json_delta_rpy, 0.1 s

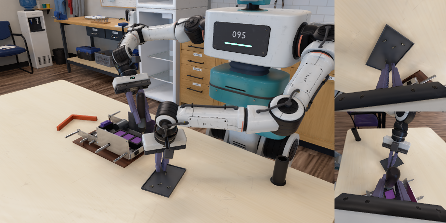R 404 -208 147, 22 61 -76, 94 -33 0, 30. L 444 -87 19, -20 -31 -93, 84 -54 0, 10. Base. Camera 990 442 577, -67 -61 -42, -67 74 -1

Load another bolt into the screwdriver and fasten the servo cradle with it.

{"right": {"position": {"x": 0.1, "y": 0.0, "z": -0.6}, "grip": 0.00}, "left": {"position": {"x": 0.0, "y": -0.1, "z": 0.7}}}
